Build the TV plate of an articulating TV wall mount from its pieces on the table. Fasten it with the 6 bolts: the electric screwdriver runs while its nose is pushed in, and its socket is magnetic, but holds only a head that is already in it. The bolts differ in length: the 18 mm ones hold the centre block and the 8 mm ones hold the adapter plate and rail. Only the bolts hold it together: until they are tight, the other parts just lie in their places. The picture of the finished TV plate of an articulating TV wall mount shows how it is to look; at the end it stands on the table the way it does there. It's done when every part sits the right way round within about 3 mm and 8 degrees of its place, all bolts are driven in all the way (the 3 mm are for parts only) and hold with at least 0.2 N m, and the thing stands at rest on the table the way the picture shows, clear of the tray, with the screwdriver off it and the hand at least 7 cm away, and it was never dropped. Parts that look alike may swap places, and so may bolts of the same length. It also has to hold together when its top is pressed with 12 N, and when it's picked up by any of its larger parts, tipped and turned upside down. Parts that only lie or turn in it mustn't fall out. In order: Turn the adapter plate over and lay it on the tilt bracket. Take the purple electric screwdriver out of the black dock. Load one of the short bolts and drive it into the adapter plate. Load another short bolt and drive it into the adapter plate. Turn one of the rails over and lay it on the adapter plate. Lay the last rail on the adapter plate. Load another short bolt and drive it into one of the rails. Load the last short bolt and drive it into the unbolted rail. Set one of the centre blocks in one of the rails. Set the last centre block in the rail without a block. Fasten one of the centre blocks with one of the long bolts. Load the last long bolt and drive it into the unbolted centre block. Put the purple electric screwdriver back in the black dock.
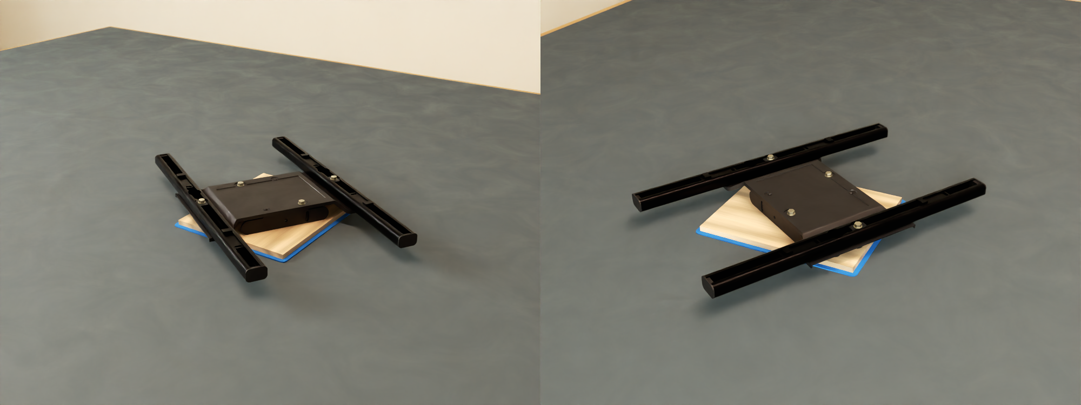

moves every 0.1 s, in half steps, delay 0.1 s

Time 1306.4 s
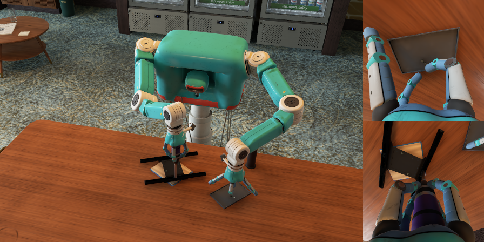C535 R500753541502600499483499401024t500484622i518500622m500521622r482500622e464726599 L558779518500600500533500594015t500514611i594500610m500486611r405500610e615707559

Ri463507465m499460465r535508474
Ri463507465m499460465r535508474
Ri463507465m499460465r535508474
Ri463507465m499460465r535508474
Ri463507465m499460465r535508474
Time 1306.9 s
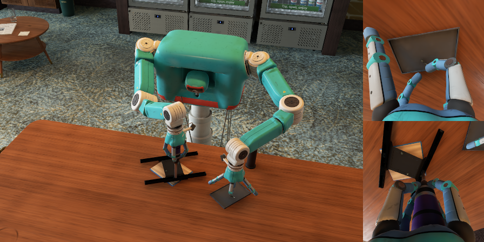C535 R500753541502600499483499401024t500484622i518500622m500521622r482500622e464726599 L558779518500600500533500594015t500514611i594500610m500486611r405500610e615707559

Ri463507465m499460465r535508474
Ri463507465m499460465r535508474
Ri463507465m499460465r535508474
Ri463507465m499460465r535508474
Ri463507465m499460465r535508474
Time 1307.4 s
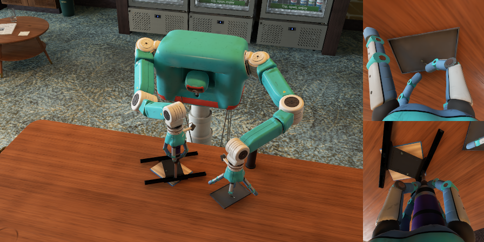C535 R500753541502600499483499401024t500484622i518500622m500521622r482500622e464726599 L558779518500600500533500594015t500514611i594500610m500486611r405500610e615707559

Ri463507465m499460465r535508474
Ri463507465m499460465r535508474
Ri463507465m499460465r535508474
Ri463507465m499460465r535508474
Ri463507465m499460465r535508474
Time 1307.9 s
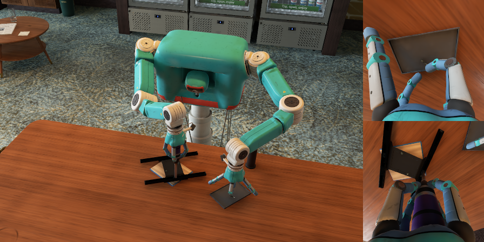C535 R500753541502600499483499401024t500484622i518500622m500521622r482500622e464726599 L558779518500600500533500594015t500514611i594500610m500486611r405500610e615707559

Ri463507465m499460465r535508474
Ri463507465m499460465r535508474
Ri463507465m499460465r535508474
Ri463507465m499460465r535508474
Ri463507465m499460465r535508474
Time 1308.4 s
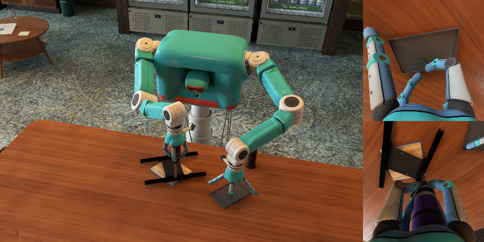C535 R500753541502600499483499401024t500484622i518500622m500521622r482500622e464726599 L558779518500600500533500594015t500514611i594500610m500486611r405500610e615707559

Ri463507465m499460465r535508474
Ri463507465m499460465r535508474
Ri463507465m499460465r535508474
Ri463507465m499460465r535508474
Ri463507465m499460465r535508474
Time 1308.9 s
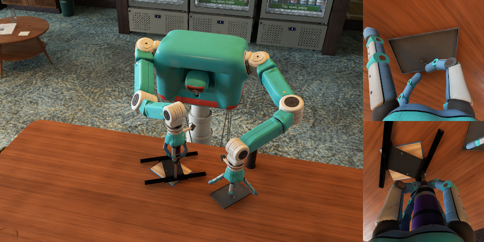C535 R500753541502600499483499401024t500484622i518500622m500521622r482500622e464726599 L558779518500600500533500594015t500514611i594500610m500486611r405500610e615707559

Ri463507465m499460465r535508474
Ri463507465m499460465r535508474
Ri463507465m499460465r535508474
Ri463507465m499460465r535508474
Ri463507465m499460465r535508474
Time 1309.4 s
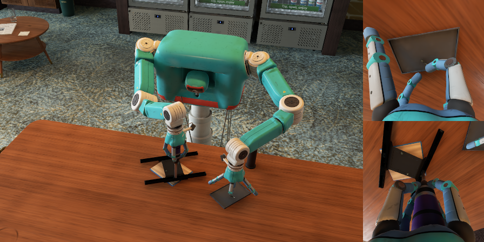C535 R500753541502600499483499401024t500484622i518500622m500521622r482500622e464726599 L558779518500600500533500594015t500514611i594500610m500486611r405500610e615707559

Ri463507465m499460465r535508474
Ri463507465m499460465r535508474
Ri463507465m499460465r535508474
Ri463507465m499460465r535508474
Ri463507465m499460465r535508474
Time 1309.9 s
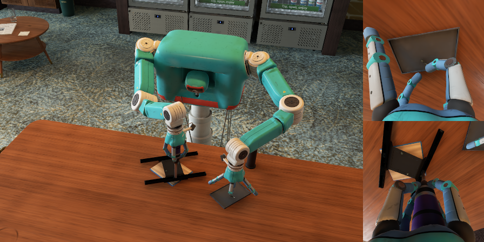C535 R500753541502600499483499401024t500484622i518500622m500521622r482500622e464726599 L558779518500600500533500594015t500514611i594500610m500486611r405500610e615707559

Ri463507465m499460465r535508474
Ri463507465m499460465r535508474
Ri463507465m499460465r535508474
Ri463507465m499460465r535508474
Ri463507465m499460465r535508474
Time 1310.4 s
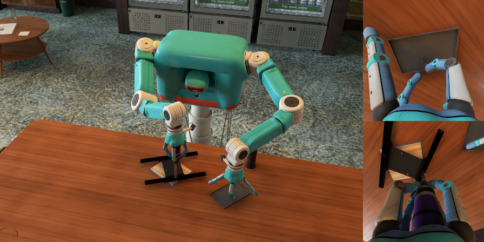C535 R500753541502600499483499401024t500484622i518500622m500521622r482500622e464726599 L558779518500600500533500594015t500514611i594500610m500486611r405500610e615707559

Ri463507465m499460465r535508474
R500496502500498500500i463507465m499460465r535508474
R500496502500496500500i463507465m499460465r535508474
R500496502500496500500i463507465m499460465r535508474
R500496502498494500500i463507465m499460465r535508474
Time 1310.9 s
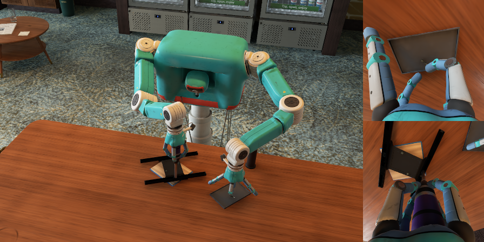C535 R500752541502600499485499401024t500484622i518500622m500521622r482500622e464726599 L558779518500600500533500594015t500514611i594500610m500486611r405500610e615707559

R500496502498494500500i463507465m499460465r535508474
R500496502500496500500i463507465m499460465r535508474
R500498500500496500500i463507465m499460465r535508474
R500498502500494500500i463507465m499460465r535508474
R500496502500494500500i463507465m499460465r535508474
